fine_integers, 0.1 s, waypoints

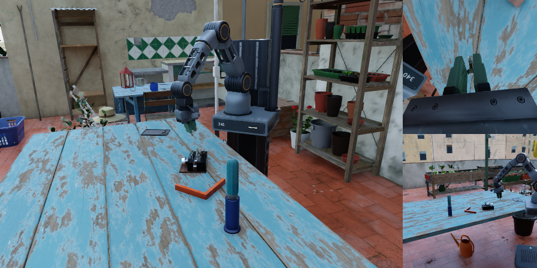R 448 -89 882, -19 10 -98, 84 -50 -22, 14. Base. Camera 1533 494 1277, -85 -42 -32, -43 90 -3
44848,-8914,88198,-25617,-14665,1711,1360,0,0,0

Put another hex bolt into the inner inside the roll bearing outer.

48226,-4607,89024,-26113,-17307,3074,781,-2,-1,-2
